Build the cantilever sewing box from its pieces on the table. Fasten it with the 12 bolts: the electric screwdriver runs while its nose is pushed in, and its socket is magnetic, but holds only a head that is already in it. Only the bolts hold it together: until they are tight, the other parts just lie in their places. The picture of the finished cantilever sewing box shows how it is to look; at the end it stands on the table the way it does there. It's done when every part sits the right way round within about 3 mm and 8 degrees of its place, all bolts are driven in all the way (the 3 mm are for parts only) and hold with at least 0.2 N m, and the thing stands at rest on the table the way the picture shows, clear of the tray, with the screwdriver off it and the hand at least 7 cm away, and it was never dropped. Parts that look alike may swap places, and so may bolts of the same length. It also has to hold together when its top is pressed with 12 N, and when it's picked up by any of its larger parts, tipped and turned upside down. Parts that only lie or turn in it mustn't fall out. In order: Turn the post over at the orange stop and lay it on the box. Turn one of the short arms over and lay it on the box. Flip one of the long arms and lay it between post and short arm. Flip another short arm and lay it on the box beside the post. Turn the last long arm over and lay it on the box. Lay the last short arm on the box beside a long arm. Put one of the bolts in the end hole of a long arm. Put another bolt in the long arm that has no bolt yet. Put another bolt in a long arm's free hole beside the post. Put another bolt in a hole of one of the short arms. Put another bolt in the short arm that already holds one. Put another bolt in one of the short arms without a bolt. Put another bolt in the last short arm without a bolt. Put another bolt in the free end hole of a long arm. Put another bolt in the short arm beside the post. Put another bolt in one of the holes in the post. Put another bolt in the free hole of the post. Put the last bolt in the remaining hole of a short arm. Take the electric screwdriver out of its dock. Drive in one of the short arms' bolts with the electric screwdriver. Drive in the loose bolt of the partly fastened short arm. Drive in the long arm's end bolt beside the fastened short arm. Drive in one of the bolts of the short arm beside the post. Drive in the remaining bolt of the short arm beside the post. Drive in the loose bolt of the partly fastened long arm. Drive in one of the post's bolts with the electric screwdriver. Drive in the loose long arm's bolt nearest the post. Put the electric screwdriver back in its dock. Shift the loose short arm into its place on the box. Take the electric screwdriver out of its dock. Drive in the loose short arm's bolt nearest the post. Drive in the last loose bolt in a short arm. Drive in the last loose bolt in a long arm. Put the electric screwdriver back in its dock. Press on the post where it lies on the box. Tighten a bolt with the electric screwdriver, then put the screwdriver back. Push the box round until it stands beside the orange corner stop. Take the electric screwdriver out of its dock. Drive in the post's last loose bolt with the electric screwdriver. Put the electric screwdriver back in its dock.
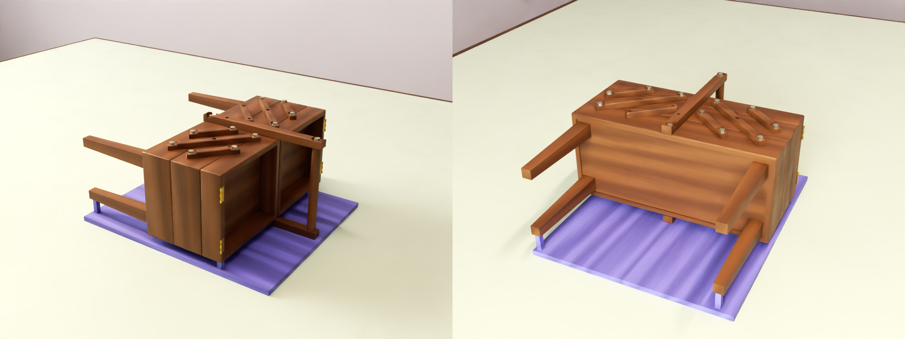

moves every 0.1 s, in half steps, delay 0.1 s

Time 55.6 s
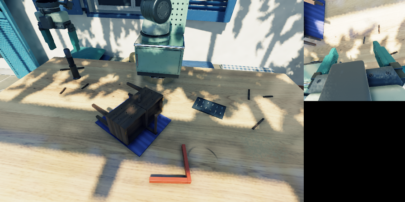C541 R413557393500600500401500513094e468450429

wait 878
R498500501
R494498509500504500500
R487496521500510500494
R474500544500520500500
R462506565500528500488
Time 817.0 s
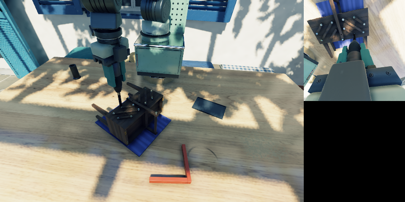C541 R473566348499600500440499420032e483453409

hold
hold
hold
R500502500
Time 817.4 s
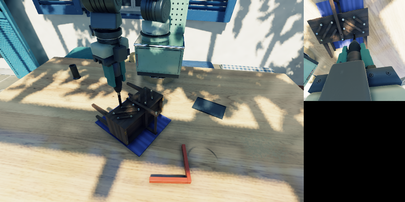C541 R473566348499600500440499420032e483453409

R500506500
R500508500
R501510502
R499508503
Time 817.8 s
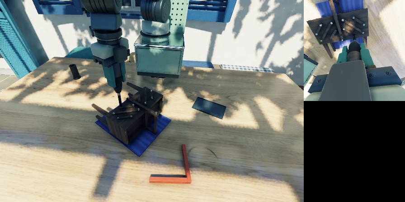C541 R473566347500600499440499420032e483454408

hold
R499506503
R499508503
R499510503
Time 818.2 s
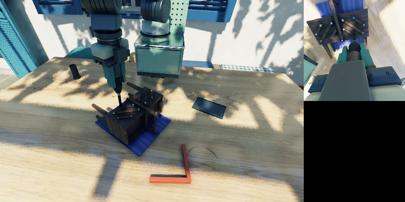C541 R473566347500600499440499420032e483454408

hold
hold
hold
hold
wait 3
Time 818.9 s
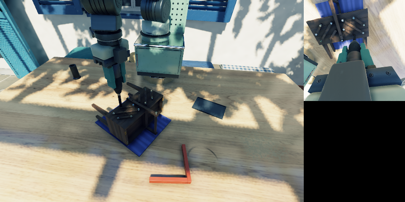C541 R473567347500600499440499420032e483454408

hold
hold
hold
hold
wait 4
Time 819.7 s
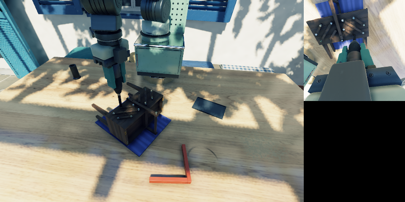C541 R473567347500600499440499420032e483454408

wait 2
R499506503
R499504503
R499502503
R499500503
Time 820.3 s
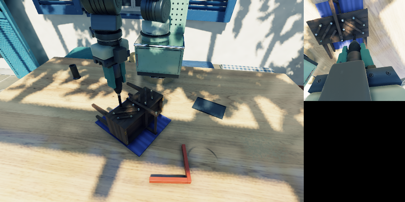C541 R473567347500600499440499420032e483454408

R499498503
R499498503
hold
R501500502
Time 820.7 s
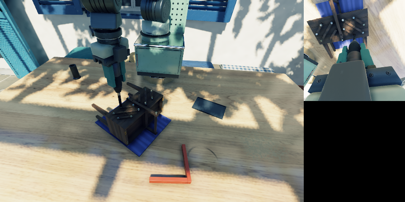C541 R473566348500600499440499420032e483453409

hold
hold
hold
hold
hold
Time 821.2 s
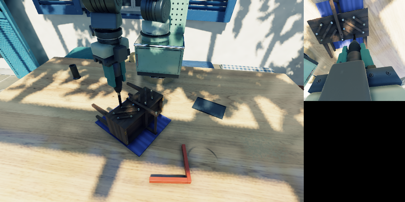C541 R473566348499600499440499420032e483453409

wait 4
R498500501
hold
R499500503
hold
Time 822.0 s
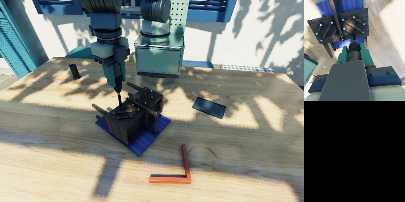C541 R473566348500600500440499420032e483453409

hold
hold
hold
hold
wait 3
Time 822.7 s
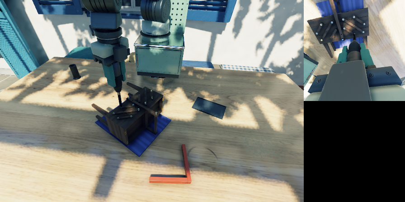C541 R473566348499600500440499420032e483453409

hold
R500502500
R500506500
R500508500
hold
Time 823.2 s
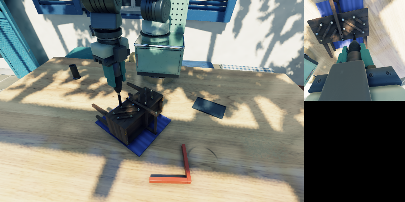C541 R473566348500600499440499420032e483453409

hold
R499508503
hold
hold
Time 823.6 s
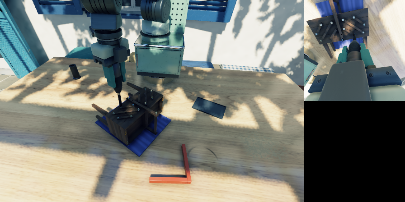C541 R473566348500600499440499420032e483454408

R501508502
hold
hold
R499508503
hold
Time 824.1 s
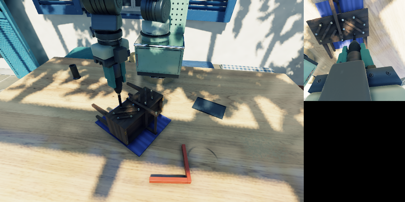C541 R473567348499600499440499420032e483454408

hold
hold
hold
hold
hold
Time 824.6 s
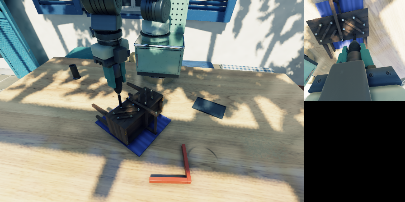C541 R473567348500600499440499420032e483454408

hold
hold
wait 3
R499508503
hold
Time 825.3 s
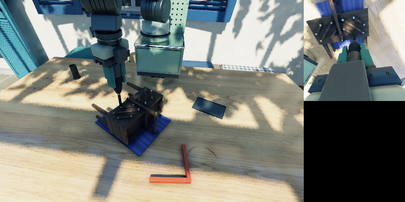C541 R473567348500600499440499420032e483454408

R499510503
hold
hold
hold
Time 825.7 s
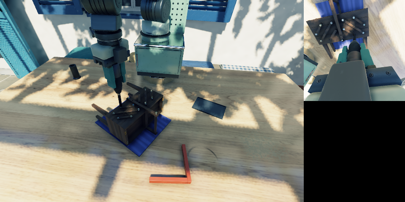C541 R473567348500600499440499420032e483454408

hold
hold
hold
hold
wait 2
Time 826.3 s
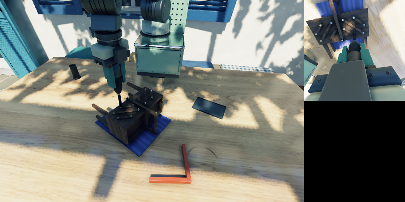C541 R473567348500600499440499420032e483454408

hold
hold
hold
hold
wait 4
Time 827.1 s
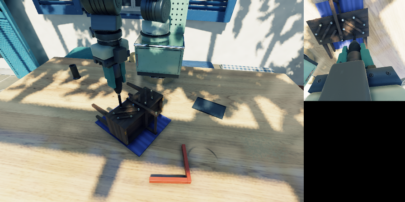C541 R473567348500600499440499420032e483454408

hold
hold
hold
hold
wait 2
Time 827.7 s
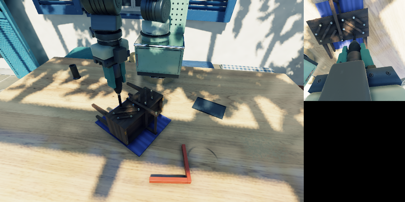C541 R473567348500600499440499420032e483454408

hold
hold
hold
R499508503
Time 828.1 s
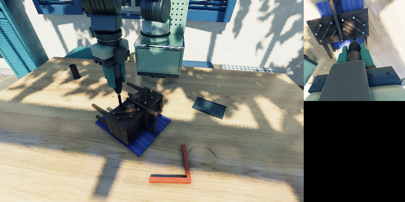C541 R473567348500600499440499420032e483454408

hold
hold
hold
hold
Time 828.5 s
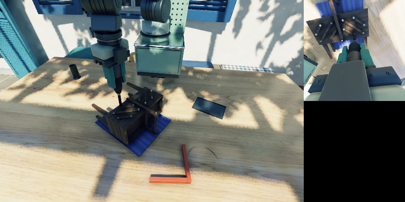C541 R473567348500600499440499420032e483454408

hold
hold
hold
hold
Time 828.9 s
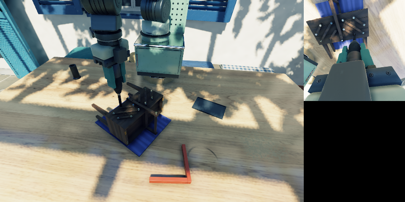C541 R473567348500600499440499420032e483454408

hold
hold
hold
hold
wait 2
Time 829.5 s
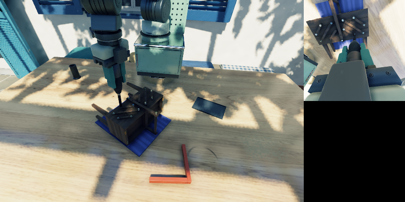C541 R473567348500600499440499420032e483454408

hold
hold
hold
hold
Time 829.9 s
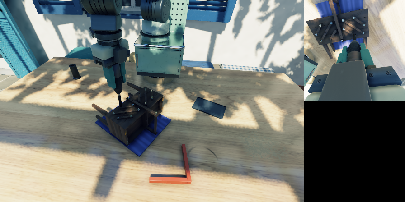C541 R473567348500600499440499420032e483454408

hold
hold
hold
hold
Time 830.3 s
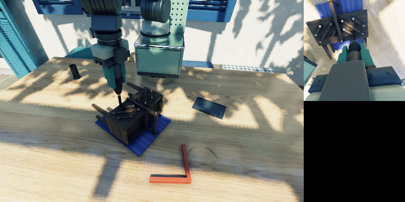C541 R473567347500600497440498420032e482454409

hold
hold
hold
hold
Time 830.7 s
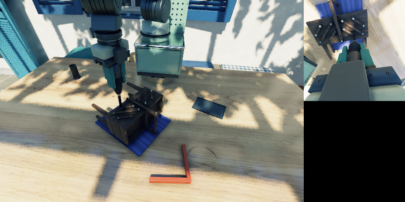C541 R473567347500600497440498420032e482454409

hold
hold
hold
hold
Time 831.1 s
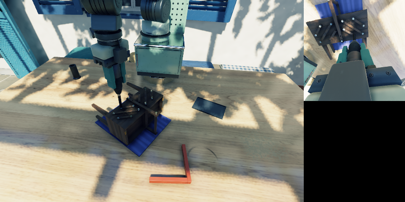C541 R473567347500600497440498420032e482454409

hold
hold
hold
hold
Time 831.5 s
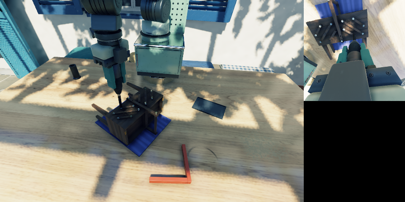C541 R473567347500600497440498420032e482454409

hold
hold
hold
hold
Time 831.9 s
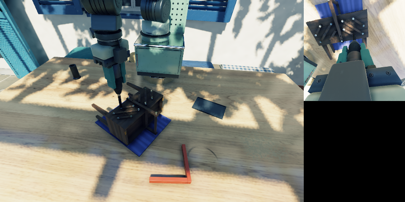C541 R473567347500600497440498420032e482454409

hold
hold
hold
hold
hold
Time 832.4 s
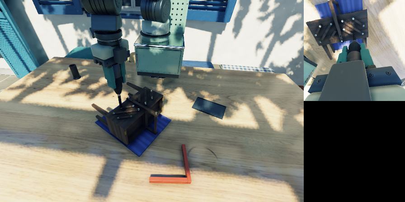C541 R473567347500600497440498420032e482454409

hold
hold
hold
hold
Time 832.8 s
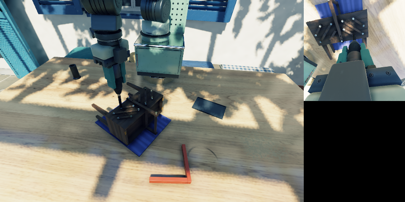C541 R473567347500600497440498420032e482454409

hold
hold
hold
hold
hold
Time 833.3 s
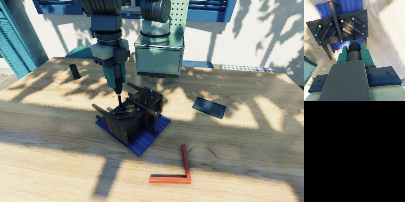C541 R473567347500600497440498420032e482454409

hold
hold
hold
hold
hold
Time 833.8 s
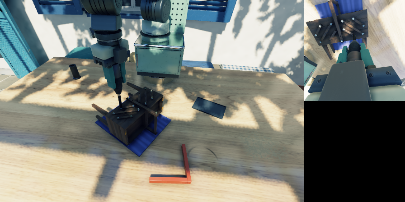C541 R473567347500600497440498420032e482454409

hold
hold
hold
hold
hold
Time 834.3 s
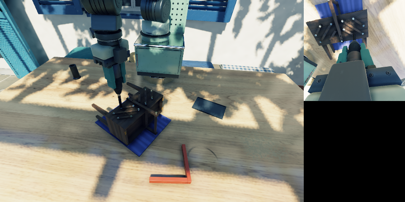C541 R473567347500600497440498420032e482454409

hold
hold
hold
hold
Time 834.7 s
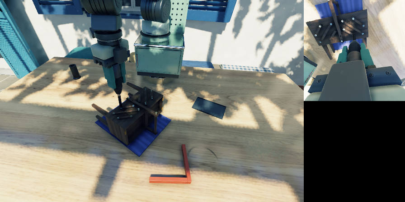C541 R473567347500600497440498420032e482454409

hold
hold
hold
hold
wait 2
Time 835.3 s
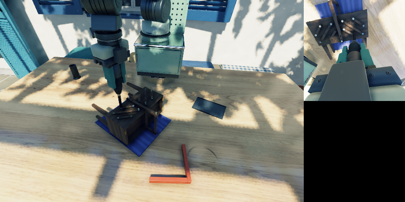C541 R473567347500600497440498420032e482454409

hold
hold
hold
hold
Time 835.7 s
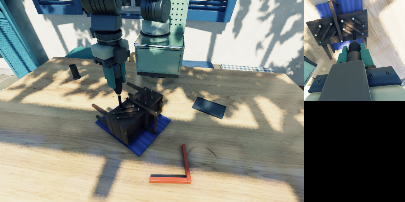C541 R473567347500600497440498420032e482454409

hold
hold
hold
hold
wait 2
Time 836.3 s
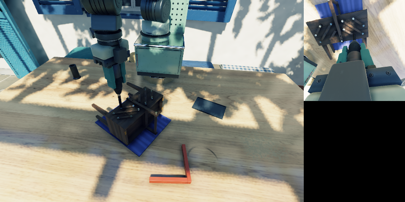C541 R473567347500600497440498420032e482454409

R500504507
R500500507
R499498506
R499498506
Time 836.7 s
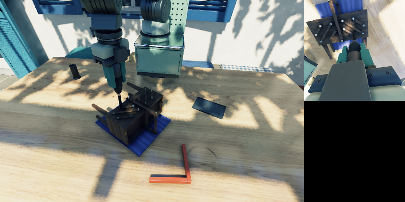C541 R473566347500600498440498420032e483453409

R499498506
R498496504
R499494503
R500492500
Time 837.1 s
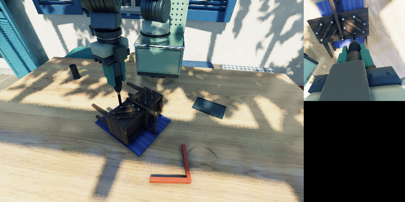C541 R473566348500600500440500420032e483453409

R502492499
hold
hold
hold
hold
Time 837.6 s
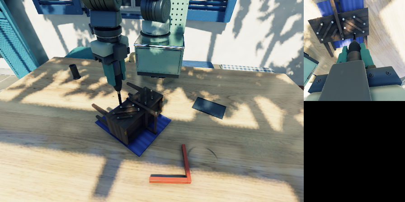C541 R473565348500600500440500420032e483453409

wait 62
R500494500
R500490500
R500484500
R502478499
R501474497
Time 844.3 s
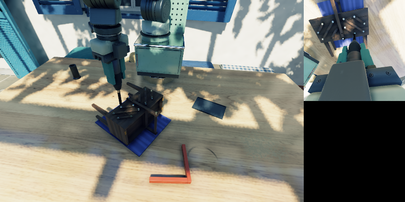C541 R473563348500600500440500420032e483452410

R502478496
R502484496
R504492495
R503496498
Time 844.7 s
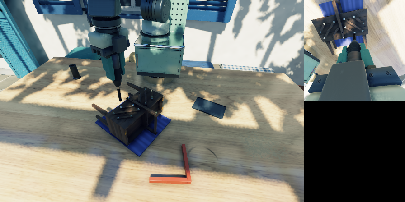C541 R474559348500600500440500420032e484451412

hold
hold
hold
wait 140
R499502498
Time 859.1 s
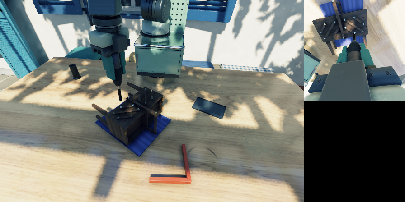C541 R474559347500600500440500420032e485451412

R499508496
R499516491
R499522488
R499520491
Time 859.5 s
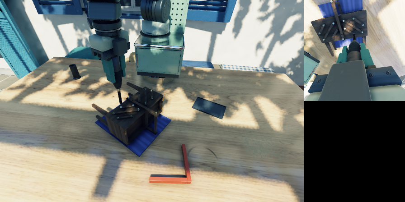C541 R474561346500600500440500420032e484452410

R500518493
R499512496
R499508498
R500506500
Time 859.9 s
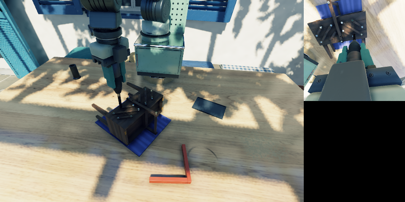C541 R474565345499600500440500420032e483454407

R500506500
R501506502
hold
hold
